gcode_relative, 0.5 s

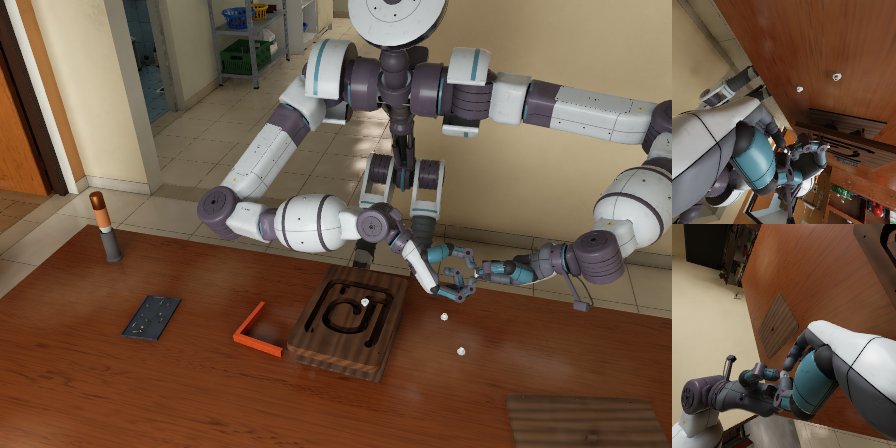R 562 277 200, -20 98 0, 70 15 -70, 3, tips 24 40 132, 27 73 134, 9 54 83. L 559 272 207, 20 -98 0, 69 14 71, 2, tips 24 -41 134, 27 -72 135, 9 -56 81. Base. Camera 1539 244 971, -79 -23 -56, -27 96 -2

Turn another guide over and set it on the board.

T1 G91 G1 X0.0 Y0.0 Z0.0 A0.0 B0.0 C0.0 S0.6
T1 M100 (thumb) 0.0 3.4 -0.7
T1 M100 (index) 0.1 -2.4 0.3
T1 M100 (middle) 0.0 0.8 -1.6
T2 G91 G1 X0.0 Y0.0 Z0.0 A0.0 B0.0 C0.0 S0.5
